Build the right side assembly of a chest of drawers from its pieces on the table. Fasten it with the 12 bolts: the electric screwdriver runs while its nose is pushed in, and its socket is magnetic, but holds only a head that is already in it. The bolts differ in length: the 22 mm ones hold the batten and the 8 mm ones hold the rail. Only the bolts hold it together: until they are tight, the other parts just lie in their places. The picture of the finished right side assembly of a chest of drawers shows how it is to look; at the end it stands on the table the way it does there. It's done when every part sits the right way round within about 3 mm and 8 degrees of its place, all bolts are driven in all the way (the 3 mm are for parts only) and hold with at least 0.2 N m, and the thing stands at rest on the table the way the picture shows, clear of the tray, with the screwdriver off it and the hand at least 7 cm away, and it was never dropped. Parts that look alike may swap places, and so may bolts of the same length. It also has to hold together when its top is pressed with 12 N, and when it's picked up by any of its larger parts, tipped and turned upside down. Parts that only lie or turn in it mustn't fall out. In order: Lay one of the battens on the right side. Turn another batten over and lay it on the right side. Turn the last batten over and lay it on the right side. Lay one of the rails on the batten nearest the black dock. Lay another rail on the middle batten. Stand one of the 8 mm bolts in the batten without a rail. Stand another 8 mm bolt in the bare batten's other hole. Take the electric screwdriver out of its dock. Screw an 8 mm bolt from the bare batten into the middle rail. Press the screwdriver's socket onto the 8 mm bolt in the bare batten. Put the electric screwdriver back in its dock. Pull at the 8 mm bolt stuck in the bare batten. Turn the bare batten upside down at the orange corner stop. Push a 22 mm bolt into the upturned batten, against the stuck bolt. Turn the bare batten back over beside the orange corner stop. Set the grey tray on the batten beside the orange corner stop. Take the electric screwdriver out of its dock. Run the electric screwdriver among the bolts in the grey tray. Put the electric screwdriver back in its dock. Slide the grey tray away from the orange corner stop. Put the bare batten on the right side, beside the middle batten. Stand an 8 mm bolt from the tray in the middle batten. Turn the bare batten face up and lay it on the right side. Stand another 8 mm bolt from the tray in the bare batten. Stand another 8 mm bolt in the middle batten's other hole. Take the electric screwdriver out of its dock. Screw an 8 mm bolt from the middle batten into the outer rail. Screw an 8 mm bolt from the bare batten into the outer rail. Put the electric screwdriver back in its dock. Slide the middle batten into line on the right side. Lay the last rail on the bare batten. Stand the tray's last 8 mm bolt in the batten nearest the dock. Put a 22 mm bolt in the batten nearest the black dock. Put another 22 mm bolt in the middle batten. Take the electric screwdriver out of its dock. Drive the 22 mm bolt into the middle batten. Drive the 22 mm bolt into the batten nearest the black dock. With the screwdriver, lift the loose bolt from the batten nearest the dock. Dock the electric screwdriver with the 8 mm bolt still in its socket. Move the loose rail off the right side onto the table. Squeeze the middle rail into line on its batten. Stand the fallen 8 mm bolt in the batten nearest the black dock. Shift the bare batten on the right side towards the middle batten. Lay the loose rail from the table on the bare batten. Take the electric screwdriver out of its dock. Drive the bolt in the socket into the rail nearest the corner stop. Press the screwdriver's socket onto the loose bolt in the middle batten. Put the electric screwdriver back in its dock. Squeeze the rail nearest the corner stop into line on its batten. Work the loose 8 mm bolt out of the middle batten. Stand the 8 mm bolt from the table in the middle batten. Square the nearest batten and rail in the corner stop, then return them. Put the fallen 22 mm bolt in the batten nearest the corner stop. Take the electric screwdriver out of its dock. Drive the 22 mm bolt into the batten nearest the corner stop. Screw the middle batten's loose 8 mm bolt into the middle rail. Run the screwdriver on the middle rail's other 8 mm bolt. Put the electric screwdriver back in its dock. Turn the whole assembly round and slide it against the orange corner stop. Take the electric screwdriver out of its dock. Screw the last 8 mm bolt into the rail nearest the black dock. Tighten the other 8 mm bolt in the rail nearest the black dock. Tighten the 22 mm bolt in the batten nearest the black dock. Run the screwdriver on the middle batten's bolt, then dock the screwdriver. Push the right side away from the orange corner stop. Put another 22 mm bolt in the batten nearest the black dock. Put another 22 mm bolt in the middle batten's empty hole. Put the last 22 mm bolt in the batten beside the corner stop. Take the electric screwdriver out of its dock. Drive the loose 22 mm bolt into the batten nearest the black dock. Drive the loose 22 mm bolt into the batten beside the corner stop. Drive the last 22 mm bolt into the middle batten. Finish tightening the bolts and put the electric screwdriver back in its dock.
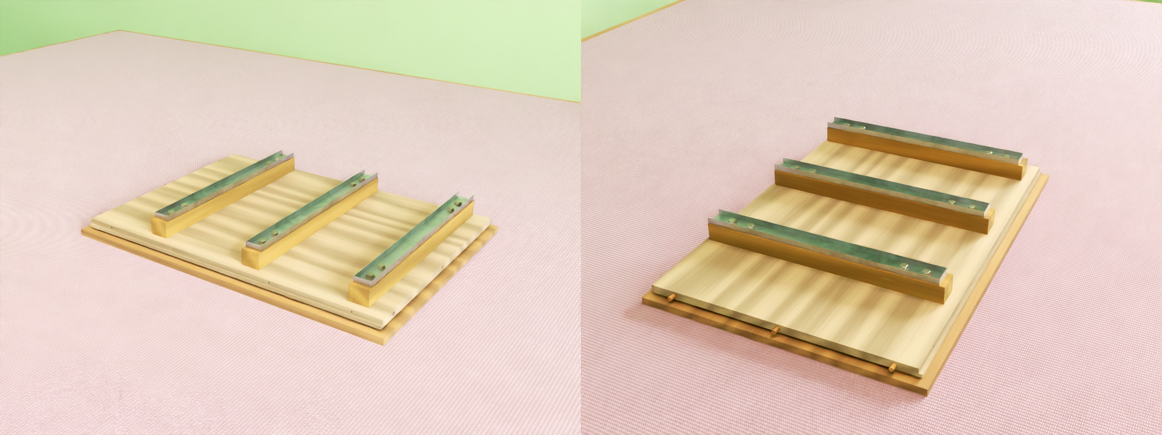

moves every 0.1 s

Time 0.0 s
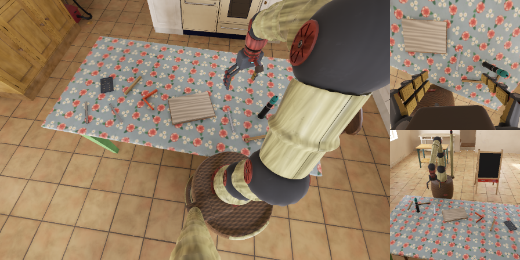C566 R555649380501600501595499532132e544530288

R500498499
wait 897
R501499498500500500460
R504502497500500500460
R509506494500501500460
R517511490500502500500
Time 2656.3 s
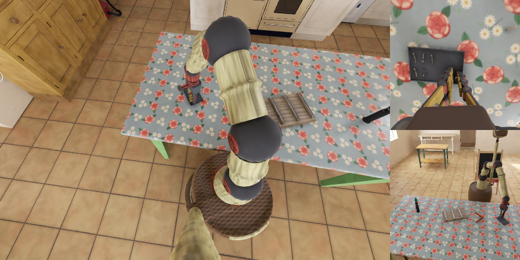C566 R498710396500600501552500415011e519561331

hold
hold
R501499499
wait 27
R501499499500500500489
hold
hold
hold
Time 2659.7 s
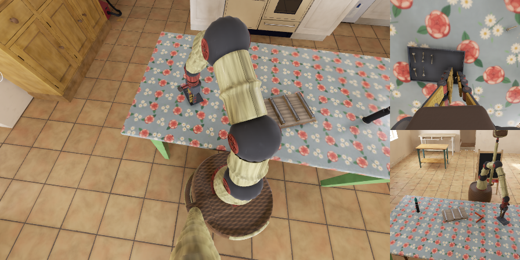C566 R498711396501600501552500415010e519561331

hold
hold
hold
hold
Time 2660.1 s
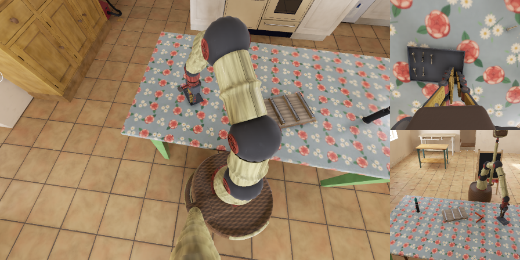C566 R498711396501600501552500415006e519561331

hold
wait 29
R501497500
R501494500
R501488500
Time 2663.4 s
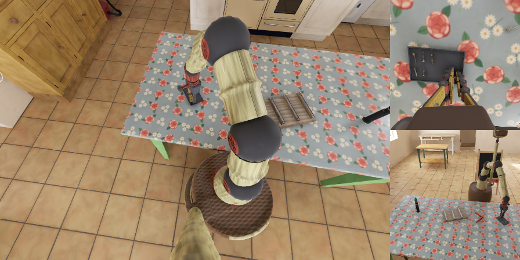C566 R498710396501600501552500415006e519561331

R501482499
R502476499
R504472498500499500500
R509473498500495500500
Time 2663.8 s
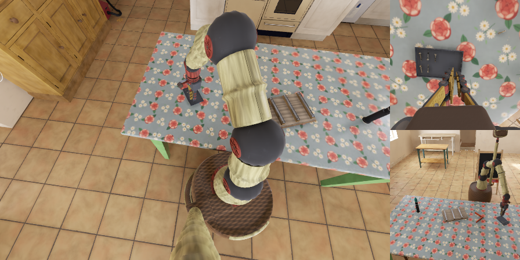C566 R498703396500600501552501415006e521556326

R516476497500490500500
R527483494499484500500
R539491491499477500500
R547496489500471500500
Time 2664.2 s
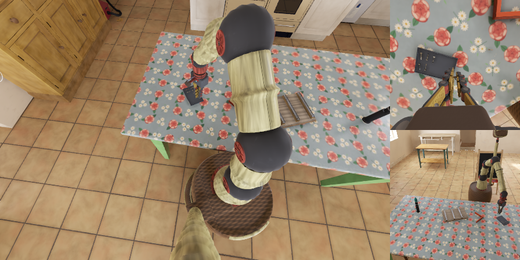C566 R509694394500600501571501429006e527550321

R551498488500468500500
R552497489500467499500
R554497489500466499500
R554498488500466499500
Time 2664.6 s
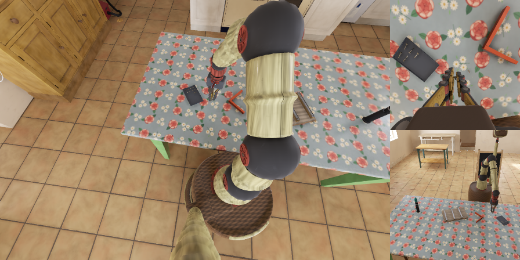C566 R531694390499600501596501470006e537547318

R555499487500466499500
R555500487500466499500
R554499487500466499500
R550500489500467498500
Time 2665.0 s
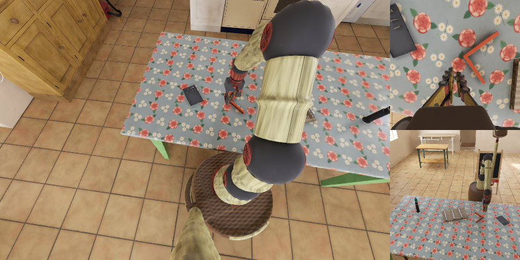C566 R551694385499600501599501514006e547546315

R546503489500470498500
R538509490500475498500
R529512492500481499500
R518514495500488499500
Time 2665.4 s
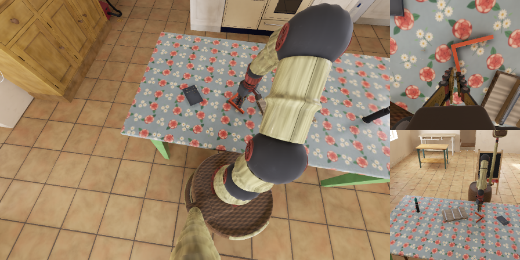C566 R570698381500600501584500554006e554548315

R508514498500494499500
R502512499
R500508499
R500504498
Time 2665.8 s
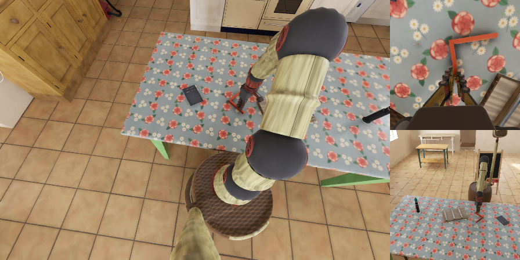C566 R572703381500600501581499559006e556551318

hold
R500499499
hold
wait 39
R500499499
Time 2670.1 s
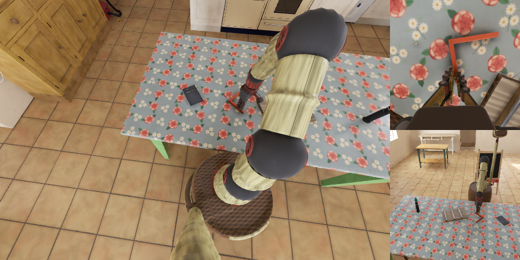C566 R573704381500600501581499559006e556551319

R500500499
R499502499
R499503499
R499502498
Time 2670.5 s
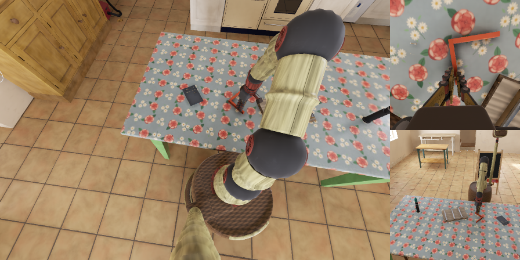C566 R572706381500600501581499559006e556552320

R500501498
R500500498
R500500499
hold
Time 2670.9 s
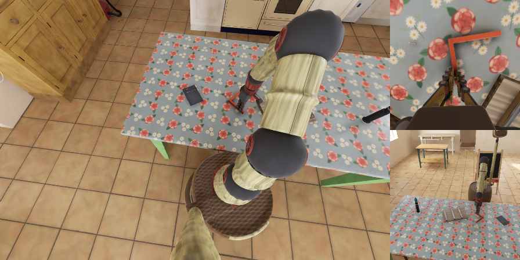C566 R573706381500600501581499559006e557552320

R499499499500499500514
R499498499500499500506
hold
hold
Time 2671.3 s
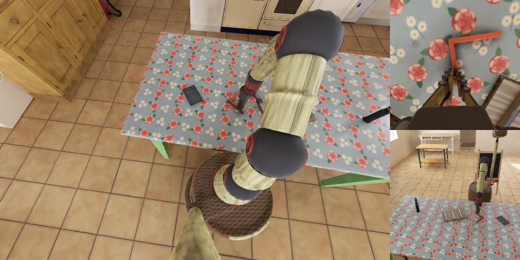C566 R573706381500600501580499560012e557552320

hold
hold
hold
R500497499
